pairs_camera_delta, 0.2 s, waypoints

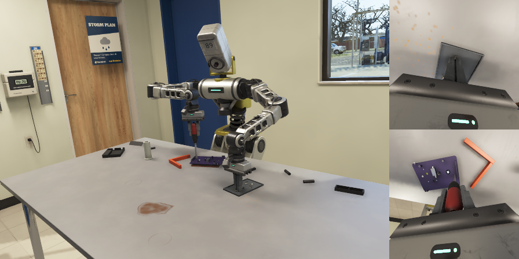R 0 22 1602, 8 97 22, -96 1 30, 30. L 182 243 1241, 8 97 23, -64 -12 76, 2. Base. Camera 549, -9 -97 -23

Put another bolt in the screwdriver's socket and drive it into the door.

R: position x=+1 y=+6 z=+1 rotation rx=+0.1 ry=+0.0 rz=+0.0 grip=-10 | L: position x=+0 y=+1 z=+0 rotation rx=+0.1 ry=+0.0 rz=+0.0 grip=-2 | base forward=+0 left=+0 turn_left=+0.0
